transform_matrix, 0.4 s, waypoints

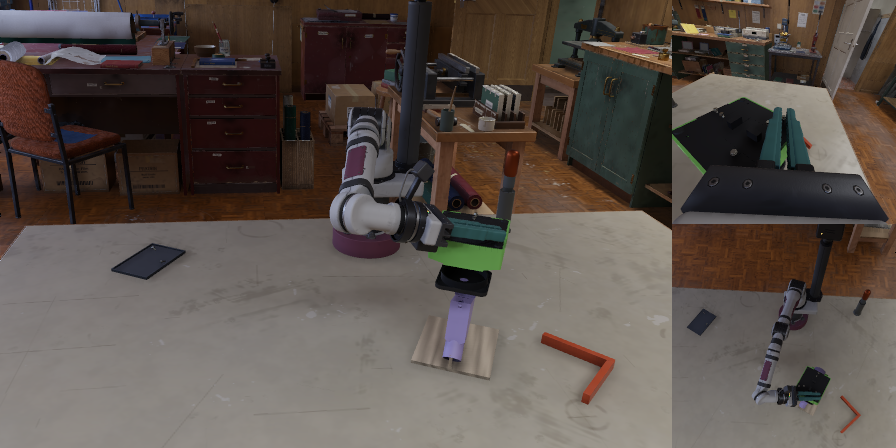R 523 101 265, -10 97 -21, 100 10 0, 6. Camera 1390 -289 674, -91 14 -40, 14 99 3
matrix: -0.017 0.995 -0.097 0.523 0.208 0.098 0.973 0.101 0.978 -0.003 -0.209 0.265; gripper: 0.006

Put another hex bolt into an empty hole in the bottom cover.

matrix: -0.016 0.995 -0.098 0.525 0.209 0.100 0.973 0.103 0.978 -0.005 -0.209 0.264; gripper: 0.000
